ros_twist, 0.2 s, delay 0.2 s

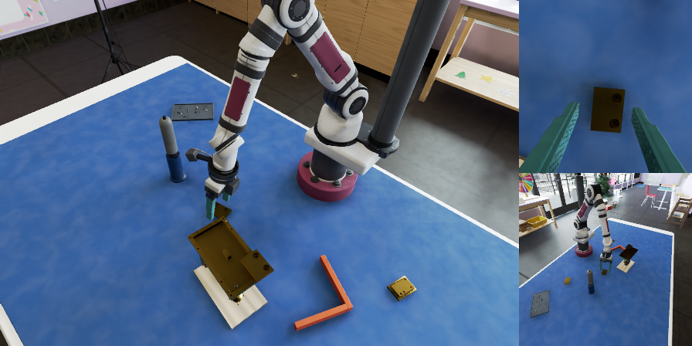R 302 -135 34, 4 -16 -99, -98 -21 0, 60. Camera 628 296 724, -51 -46 -73, -68 73 2

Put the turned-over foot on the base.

twist: {linear: {x: 0.003, y: -0.008, z: 0.007}, angular: {x: 0.13, y: 0.00, z: 0.03}}
gripper: {position: 0.060}
